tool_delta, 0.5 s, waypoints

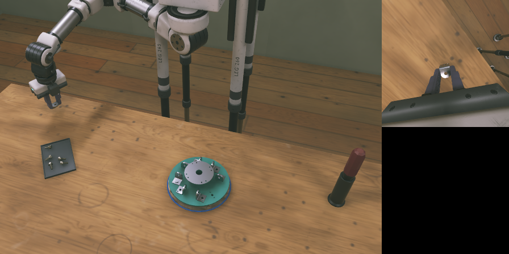R -505 822 971, -11 99 12, 71 0 70, 24. Base. Camera 869, -1 70 71, 100 1 0

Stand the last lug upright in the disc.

R506500502498445483497 B500500500
